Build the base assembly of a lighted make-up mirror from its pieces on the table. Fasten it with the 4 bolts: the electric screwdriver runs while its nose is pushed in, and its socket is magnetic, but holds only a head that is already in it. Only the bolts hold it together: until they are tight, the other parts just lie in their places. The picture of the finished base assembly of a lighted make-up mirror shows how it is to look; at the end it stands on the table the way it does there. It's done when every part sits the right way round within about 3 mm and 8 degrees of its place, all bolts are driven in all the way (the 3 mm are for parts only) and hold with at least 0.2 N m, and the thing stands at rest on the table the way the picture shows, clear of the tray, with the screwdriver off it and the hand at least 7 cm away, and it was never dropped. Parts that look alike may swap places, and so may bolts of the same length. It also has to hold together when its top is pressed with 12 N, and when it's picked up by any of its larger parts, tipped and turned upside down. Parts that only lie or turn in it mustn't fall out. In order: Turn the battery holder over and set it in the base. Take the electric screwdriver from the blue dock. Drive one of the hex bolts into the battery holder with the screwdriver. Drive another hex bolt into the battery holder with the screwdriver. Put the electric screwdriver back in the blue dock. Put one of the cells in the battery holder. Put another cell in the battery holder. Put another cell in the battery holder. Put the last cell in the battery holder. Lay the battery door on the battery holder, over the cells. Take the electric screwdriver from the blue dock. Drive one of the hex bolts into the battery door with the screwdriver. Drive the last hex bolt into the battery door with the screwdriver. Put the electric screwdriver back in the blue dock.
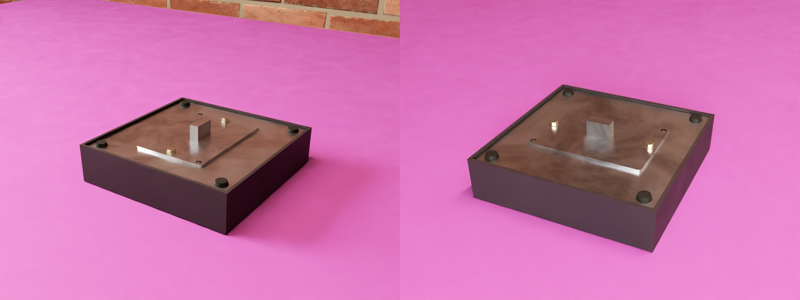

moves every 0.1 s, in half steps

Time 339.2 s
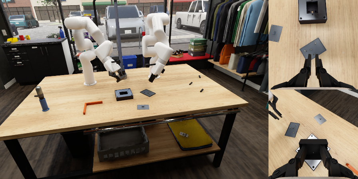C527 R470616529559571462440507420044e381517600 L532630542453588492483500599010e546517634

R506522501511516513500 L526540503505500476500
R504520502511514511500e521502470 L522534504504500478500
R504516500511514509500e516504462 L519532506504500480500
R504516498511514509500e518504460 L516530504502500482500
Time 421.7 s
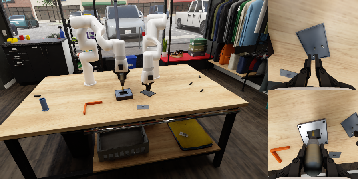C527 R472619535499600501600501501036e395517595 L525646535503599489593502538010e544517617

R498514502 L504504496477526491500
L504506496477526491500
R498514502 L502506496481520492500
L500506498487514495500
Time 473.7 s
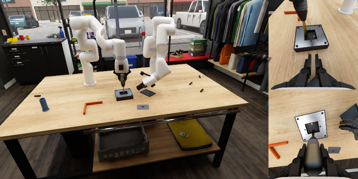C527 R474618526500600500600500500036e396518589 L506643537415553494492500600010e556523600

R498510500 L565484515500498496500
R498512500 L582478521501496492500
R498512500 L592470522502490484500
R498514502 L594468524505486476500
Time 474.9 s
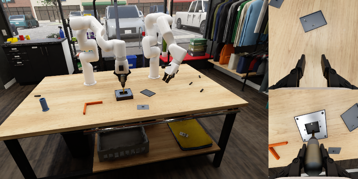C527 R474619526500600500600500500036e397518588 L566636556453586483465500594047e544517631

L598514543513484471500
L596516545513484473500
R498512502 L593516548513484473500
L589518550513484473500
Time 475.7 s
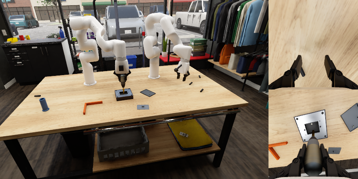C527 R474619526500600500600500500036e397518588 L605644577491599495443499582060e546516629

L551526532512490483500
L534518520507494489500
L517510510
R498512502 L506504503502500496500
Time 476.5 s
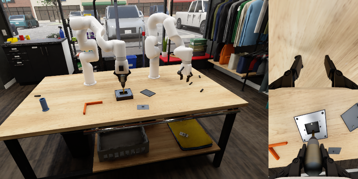C527 R474619526500600500600500500036e397518588 L613648582500600501439499579060e551517625

hold
hold
hold
hold
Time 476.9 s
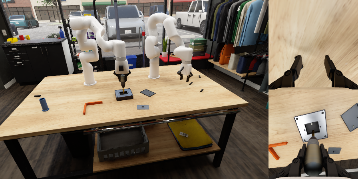C527 R474619526500600500600500500036e397518588 L613648582500600501439499579060e551517625

hold
hold
hold
hold
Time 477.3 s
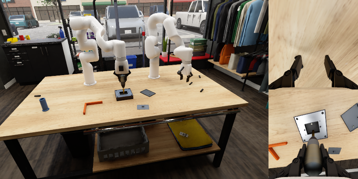C527 R474619526500600500600500500036e397518588 L613648582500600501439499579060e551517625

hold
hold
hold
hold
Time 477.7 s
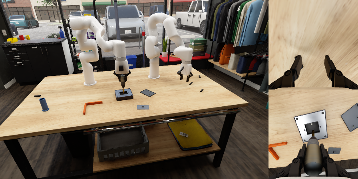C527 R474619526500600500600500500036e397518588 L613648582500600501439499579060e551517625

hold
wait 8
R498502502
R498486500
R500470502
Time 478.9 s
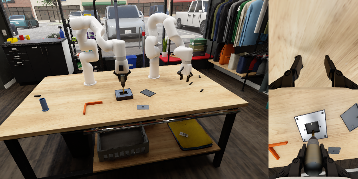C527 R474618526501600500600499500036e396518589 L613648582500600501439499579060e551517625

R500450502
R496438500500502502500
R486438498500506502500
R473436491500512500500
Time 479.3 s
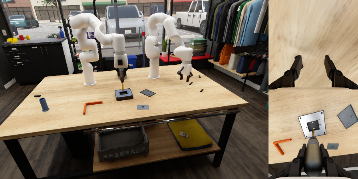C527 R473607526500600500600500498036e395517594 L613648582500600501439499579060e551517625

R453432485500518500500
R432432478500522500500
R418446479502524500500
R406460476502524500500
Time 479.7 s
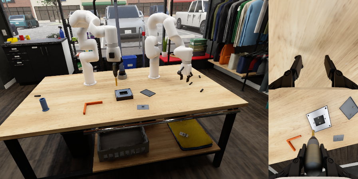C527 R459593522500600500598500482036e391517604 L613648582500600501439499579060e551517625

R404468473500524500500
R402474473500524500500
R399478471500524500500
R399482471502524500500
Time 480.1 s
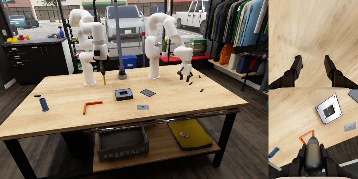C527 R437588516501600500594499465036e388517611 L613648582500600501439499579060e551517625

R404484473500524502500
R404492475500524502500
R398494473500524500500
R400498475500524500500
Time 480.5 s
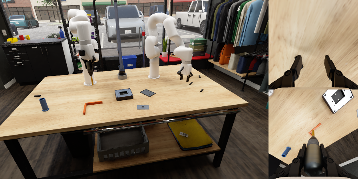C527 R416586511501600500586500449036e387517613 L613648582500600501439499579060e551517625

R400496475500524500500e506500497
R404494475500524500500
R398494473500524502500
R400496473500522502500
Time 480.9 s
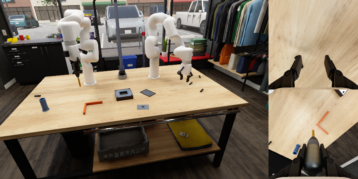C527 R394585505500600500575500434036e388517611 L613648582500600501439499579060e551517625

R398500473500524500500
R394504472500526500500
R396506473500524500500
R400504473500522502500
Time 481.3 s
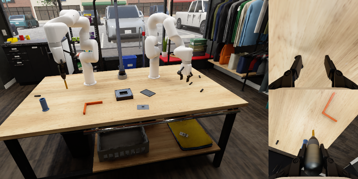C527 R371586499501600500562500421036e386516604 L613648582500600501439499579060e551517625

R398502473500524502500
R396502473498524500500
R396508475498524500500
R406512478500522500500
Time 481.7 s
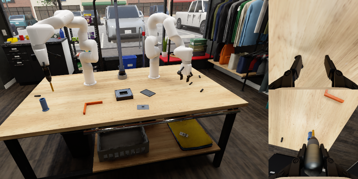C527 R351587494501600500548500412036e382517594 L613648582500600501439499579060e551517625

R410518480500522500500
R421518485500520502500
R443514488500514502500
R471506489498508502500
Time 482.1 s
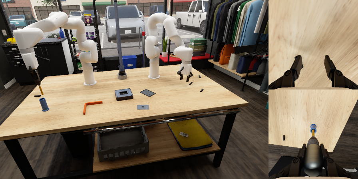C527 R332592489500600500533500406036e378519585 L613648582500600501439499579060e551517625

R486502496
R498500500500500500500
R502498500
hold
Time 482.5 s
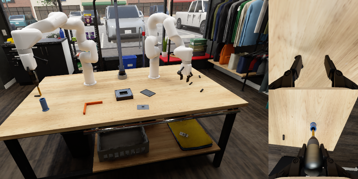C527 R331592489500600500532500405036e378519584 L613648582500600501439499579060e551517625

hold
hold
R500498500
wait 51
R500502500
R502514500
R504528502
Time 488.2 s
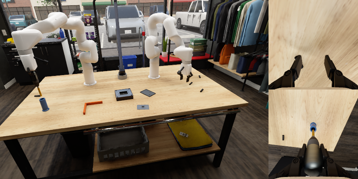C527 R331594489500600500532500405036e378519584 L613648582500600501439499579060e551517625

R504540500
R500546498
R498552498
R498558498
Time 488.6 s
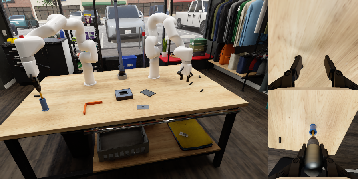C527 R331605488500600500532500405036e377519582 L613648582500600501439499579060e551517625

R498562498
R500562502
R500548502
R500536502
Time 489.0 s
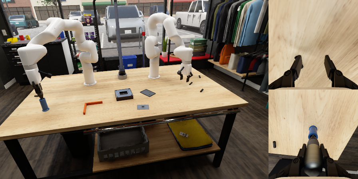C527 R331618488500600500532500405036e376521578 L613648582500600501439499579060e551517625

R500520502
hold
hold
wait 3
R502500500
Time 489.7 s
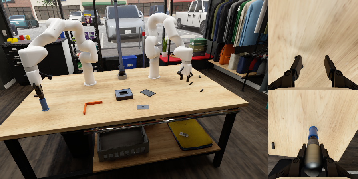C527 R331620489500600500532500405036e376521578 L613648582500600501439499579060e551517625

R502504500
R502508498
R502510498
R502510498
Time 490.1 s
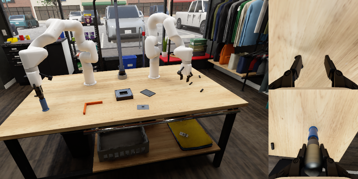C527 R331621489500600500532500405036e376521577 L613648582500600501439499579060e551517625

R500498500500500500500
R502496498
hold
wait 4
R502498500498500498516
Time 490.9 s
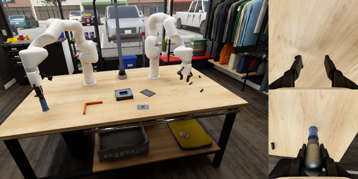C527 R331621488499600500532501405036e376521577 L613648582500600501439499579060e551517625

R504500498
hold
hold
hold
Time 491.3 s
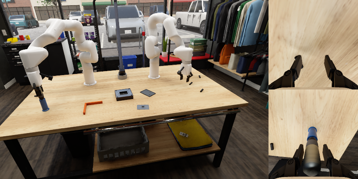C527 R331621488500600500532500405052e376521577 L613648582500600501439499579060e551517625

hold
hold
hold
hold
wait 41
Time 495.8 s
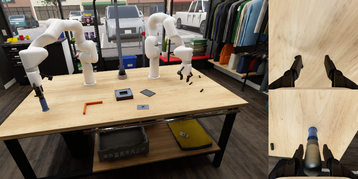C527 R331621488500600500532500405052e376521577 L613648582500600501439499579060e551517625

R500490500 L502498498500496500500
R500472498 L505496492498490502500
R500448498 L508492485496482504500
R500430502 L510488481495474506500
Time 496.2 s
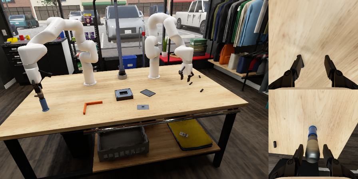C527 R331613488500600500532500405052e376520579 L615647580499600499431500573060e552517625

R487430505502502500500 L512484479493468505500
R463454506502506500500 L510484479493464505500
R438490511502512498500 L513486475491462505500
R418516513500516498500 L513488473491464505500
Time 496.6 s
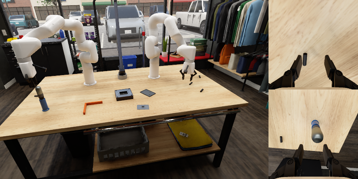C527 R322606490500600500526500403052e375520580 L617644575496600492414500551060e553517625

R408532512500518500505 L515490471491462505500
R412544513500520500500 L515492473491464505500
R418550511500520500508 L515496473490464503500
R410554514500520502500 L517498470490462501500
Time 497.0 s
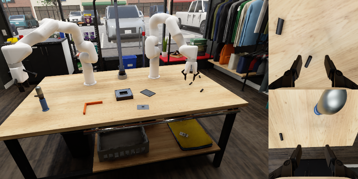C527 R302616493500600501511501401060e369524572 L621642569496599484403500525060e555517623

R412558515500518502500 L517498470490462501500
R416566513498518500500 L515498471490464501500
R420572515498520500500 L517498472490464501500
R426574512500520500500 L517498470490464501500
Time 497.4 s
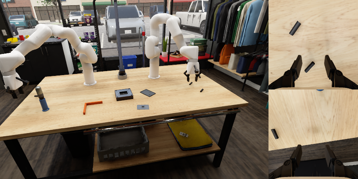C527 R284630495501600500497500400060e359532563 L624642562501597477400500497060e558517621

R435574507500520502500 L519500470490462499500
R445576506498518502500 L517500470490462497500
R453564505498514502500 L517502472490462497500
R470548503500510500500 L517504472490464497500
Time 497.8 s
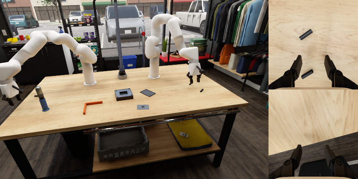C527 R273645497501600501485501401060e351542557 L628642556510595472405500468060e560518618

R484528496498506502500 L517504472490464495500
R492512499498504502500 L515506471490462495500
L515506471490462495500
R500498500500500500500 L517510474491462493500
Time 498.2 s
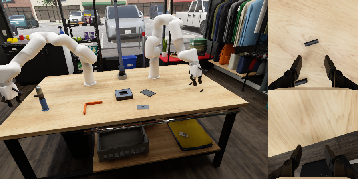C527 R271648497500600500482500402060e349544556 L632644550521593469418500443060e564520614

L517510474493464493500
L513510473493466493500
L513506477493472493500
L507508487496480496500
